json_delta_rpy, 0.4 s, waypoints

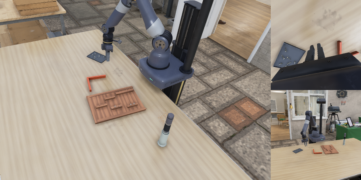R 316 -266 827, 11 16 -98, 20 96 18, 13. Base. Camera 844 817 1641, -44 -59 -68, -84 54 8

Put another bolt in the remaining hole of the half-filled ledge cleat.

{"arm": {"position": {"x": -32.7, "y": -77.8, "z": -16.9}, "rotation": {"roll": -6.1, "pitch": 5.3, "yaw": -16.2}}, "base": {"forward": 0.1, "left": -0.1, "turn_left": 0.0}}
